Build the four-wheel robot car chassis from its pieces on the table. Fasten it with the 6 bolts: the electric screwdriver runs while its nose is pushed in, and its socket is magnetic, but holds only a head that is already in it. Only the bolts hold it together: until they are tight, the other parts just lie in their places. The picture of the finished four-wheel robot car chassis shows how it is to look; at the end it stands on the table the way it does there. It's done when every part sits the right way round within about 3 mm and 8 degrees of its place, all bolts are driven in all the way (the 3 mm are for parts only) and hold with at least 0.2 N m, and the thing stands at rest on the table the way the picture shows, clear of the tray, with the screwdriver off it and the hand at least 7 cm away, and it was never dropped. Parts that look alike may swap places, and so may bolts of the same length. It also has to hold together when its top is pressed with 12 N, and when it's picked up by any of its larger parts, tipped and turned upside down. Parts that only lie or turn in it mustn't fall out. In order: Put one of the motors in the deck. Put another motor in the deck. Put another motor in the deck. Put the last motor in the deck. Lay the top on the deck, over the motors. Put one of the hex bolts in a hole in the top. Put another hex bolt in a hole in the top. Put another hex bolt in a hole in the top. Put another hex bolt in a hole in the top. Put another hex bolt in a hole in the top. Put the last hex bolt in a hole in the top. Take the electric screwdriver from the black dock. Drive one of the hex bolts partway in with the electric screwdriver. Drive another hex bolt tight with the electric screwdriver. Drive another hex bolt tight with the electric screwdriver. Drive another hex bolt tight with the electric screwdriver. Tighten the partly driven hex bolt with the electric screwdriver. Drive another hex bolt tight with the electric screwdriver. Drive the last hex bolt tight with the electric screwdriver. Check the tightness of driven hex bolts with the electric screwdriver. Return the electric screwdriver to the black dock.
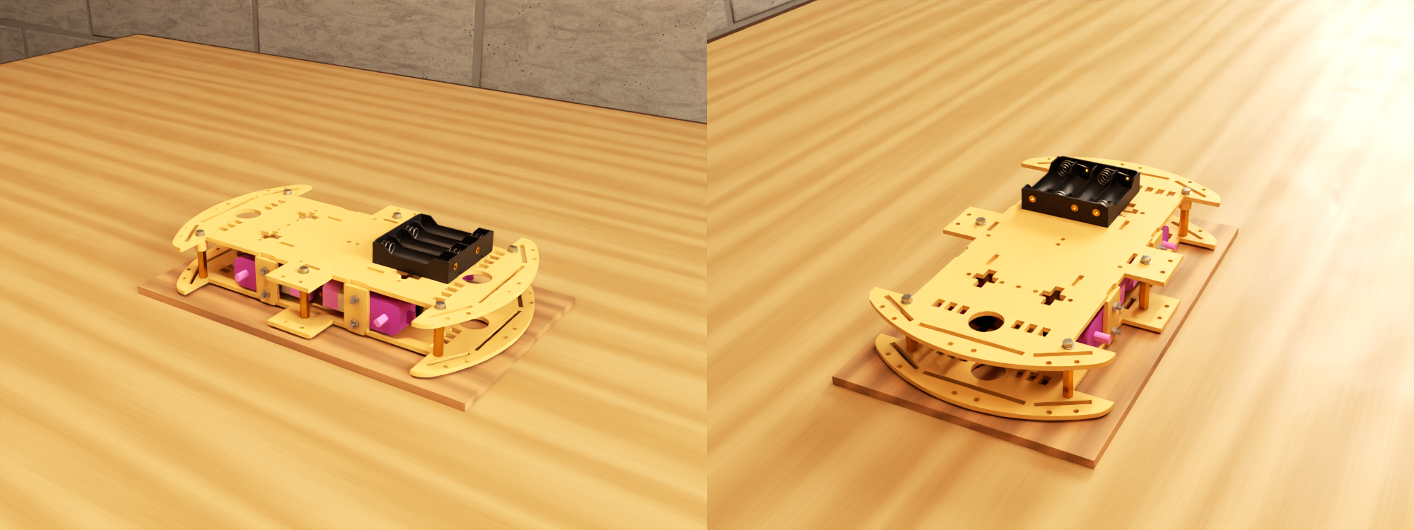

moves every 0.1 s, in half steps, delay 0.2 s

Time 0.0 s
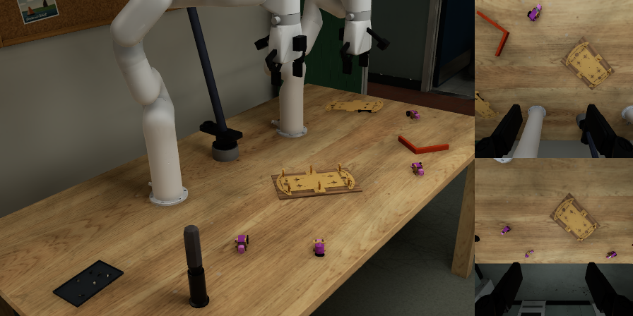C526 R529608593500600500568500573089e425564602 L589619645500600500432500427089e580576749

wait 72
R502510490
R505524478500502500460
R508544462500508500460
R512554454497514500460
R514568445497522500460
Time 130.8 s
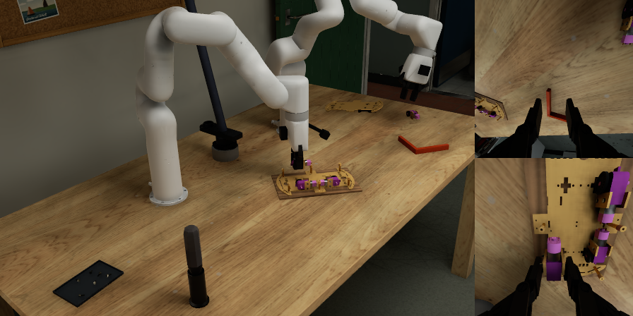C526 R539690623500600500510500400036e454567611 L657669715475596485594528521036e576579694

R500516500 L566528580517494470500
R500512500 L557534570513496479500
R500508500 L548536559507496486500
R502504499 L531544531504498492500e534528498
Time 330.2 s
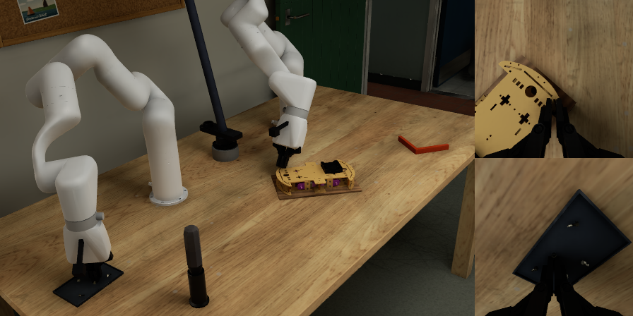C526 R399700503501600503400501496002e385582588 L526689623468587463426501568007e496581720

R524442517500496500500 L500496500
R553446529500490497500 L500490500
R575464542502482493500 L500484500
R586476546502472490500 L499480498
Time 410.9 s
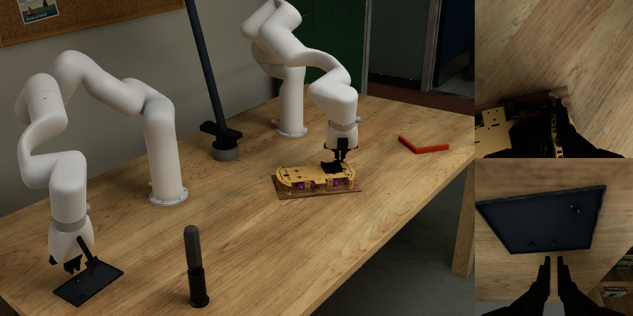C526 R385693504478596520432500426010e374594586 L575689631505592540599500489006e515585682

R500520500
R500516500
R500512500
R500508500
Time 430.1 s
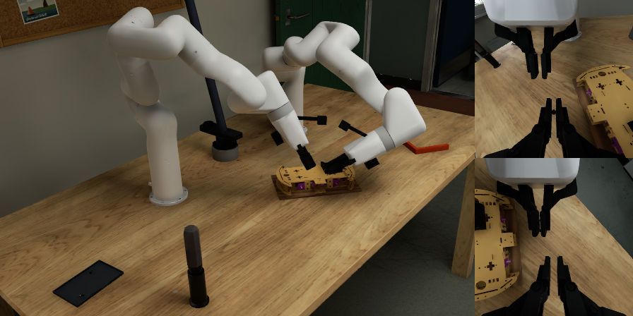C526 R539665572545587477498476403010e422566589 L559672581411544491502525597006e554603661

R418470425510512502500 L446508532504514471500
R418470425515518503500 L447508533505516465500
R419470427521524504500e406558492 L446508532505518465500
R419474429525528505500 L442510530506518464500
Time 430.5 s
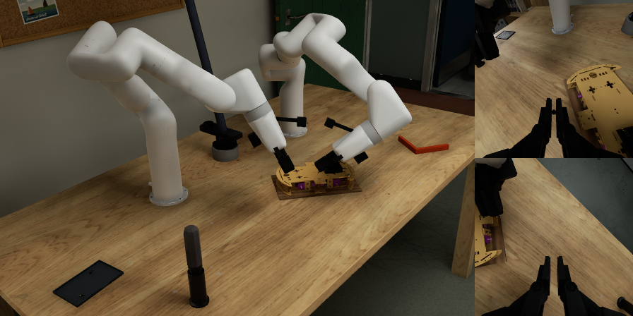C526 R524659559543588479493480402010e403573583 L551673587418557498512522597006e545597664

R417476431525530505500 L447510530506518464500e429476533
R414480433525532505500 L447510530505518465500
R414484436524532507500e461528522 L449516532506518467500
R412488437525532508500 L447518530507518468500
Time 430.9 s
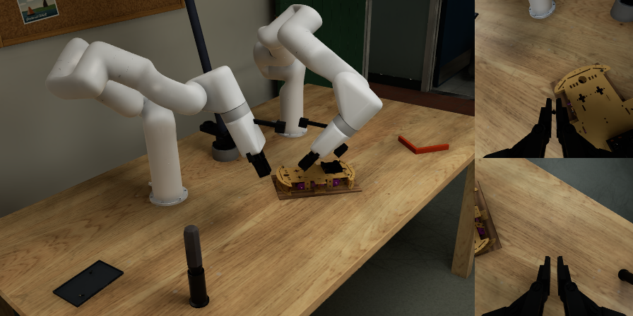C526 R504653543537592487472498404010e382586585 L539676594438578511531511594006e527590672

R407494440525534508500 L455522527507514474500
R403500445523534509500e483510530 L468526518503510482500
R401506452522532511500 L485524510502504490500
R400510460522532511500 L491524505
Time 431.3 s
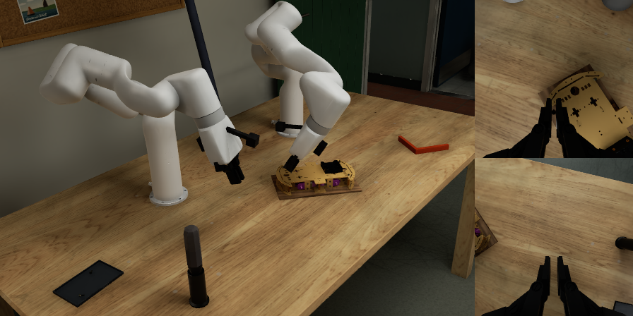C526 R485652531530595495450511414010e377590591 L530680599454587519541501591006e517588678

R397516463522534511500e495498532 L497520503
R401522467520534512500 L500516500
R397528468519534513500 L502510499
R400528473519532513500e507490518 L500508500
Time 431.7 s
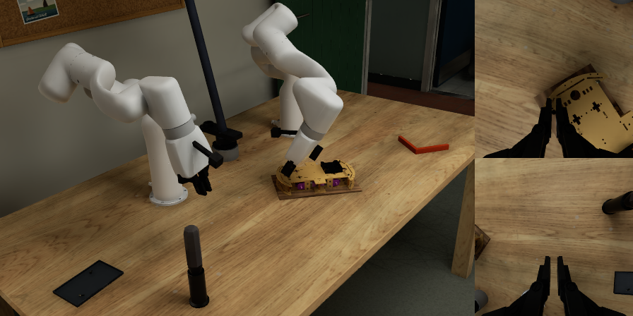C526 R464655523523597503430519431010e375590597 L529684600456587520542500591006e516589677

R400532476519532513500 L499506498
R404536481517532514500 L499506498
R405540485515534516500
R403542489515534516500e514484504
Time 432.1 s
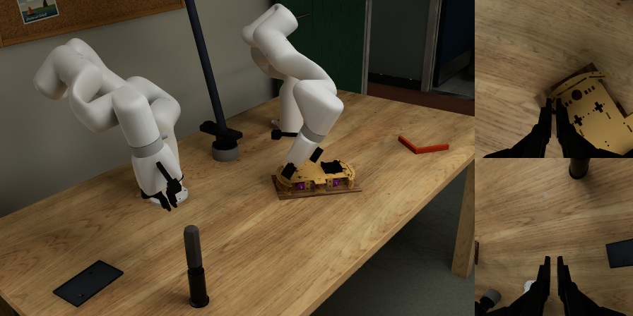C526 R443662518516598512414520453010e378587601 L529686600456587520542500591006e516590677

R400542489514534517500
R404542491514532517500
R401542490512532518500
R401544490511530517500e510492481
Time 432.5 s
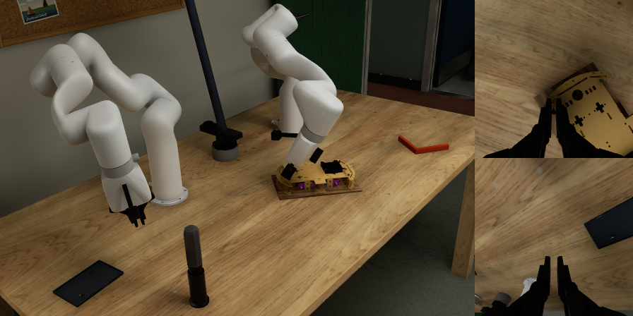C526 R425670516509598518404514474010e380585601 L529686600456587520542500591006e516590676

R400546489508528516500
R406544489506522513500
R426540491505512509500
R442540493502508506500
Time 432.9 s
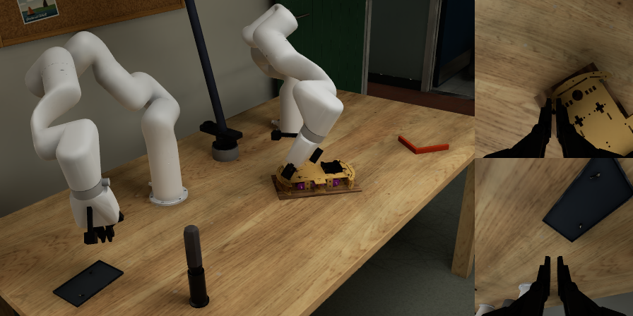C526 R404679514503597525400504496010e383582597 L529686600456587520542500591006e516590677

R468538495
R482534497
R496530498
R497526500
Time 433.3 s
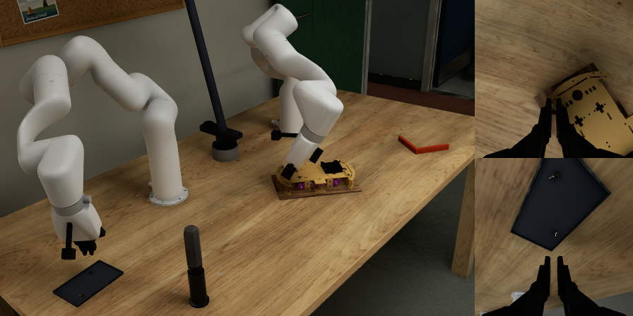C526 R394687512501596527400501501010e381585593 L529686600456587520542500591006e516590677

R504520499
R503514500
R502508499
hold
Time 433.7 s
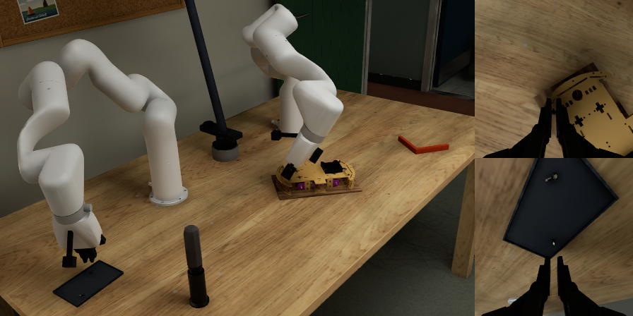C526 R393692512501596526400501501010e379587592 L529686600456587520542500591006e516590676

R500500500
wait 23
L500502500
L499504498
L499506498
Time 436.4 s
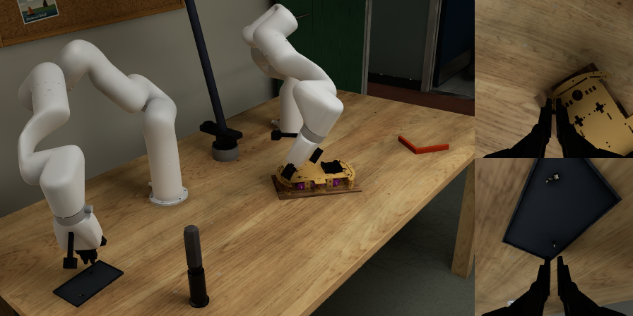C526 R393693512501597526400501501010e379587591 L529686600456587520542500591006e516590676

L500506500
L500504500
L498504501
Le492504499
